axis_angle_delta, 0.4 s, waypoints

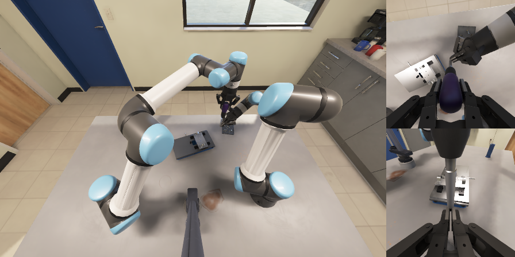R 501 -227 885, -44 75 -50, 87 50 0, 3. L 491 -207 1071, -1 0 -100, -12 -99 0, 34. Camera -86 -1 1616, 60 -1 -80, -1 -100 0

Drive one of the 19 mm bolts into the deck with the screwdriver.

right position: 0.0 0.0 0.0; gripper: 1.8
left position: 0.0 0.0 0.1; rotation: 0.51 0.84 0.17 0.1; gripper: 2.5
